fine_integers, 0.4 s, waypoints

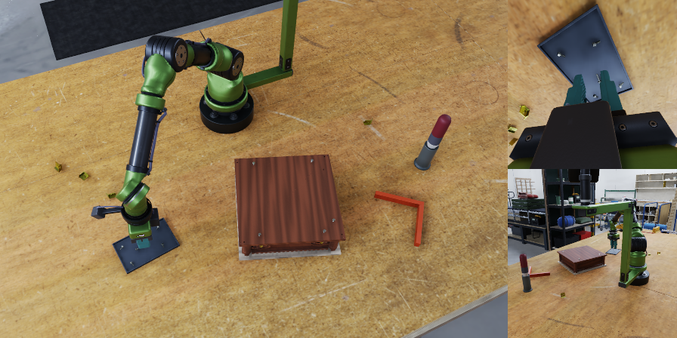R 343 -368 44, -4 -7 -100, 98 -19 -3, 25. Camera 943 -341 1097, -53 24 -81, 41 91 1
34324,-36779,4370,23950,19867,-1249,2478

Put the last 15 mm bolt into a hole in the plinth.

34684,-39679,4085,21059,21254,-2207,2478
